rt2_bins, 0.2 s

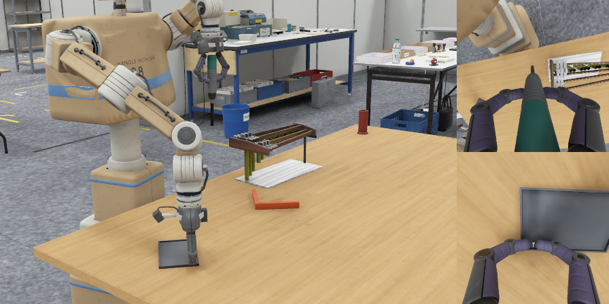R 470 -414 5, 0 0 -100, -53 85 0, 8, tips 0 -12 130, 0 12 131. L 268 121 346, 0 0 -100, 42 91 0, 24, tips 0 22 130, 0 -18 131. Base. Camera 1116 -1538 640, -42 87 -27, 90 43 -3

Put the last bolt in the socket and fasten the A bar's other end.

0 128 128 128 128 128 128 254 128 129 128 128 126 128 128 128 128 128 128 128 237 128 128 128 128 128 128 128 128 128
